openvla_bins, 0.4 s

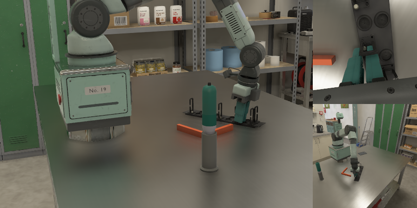R 286 47 1417, -11 92 37, 64 -22 74, 11. Camera 449, -3 -96 -26

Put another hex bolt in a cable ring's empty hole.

132 109 120 128 128 128 30
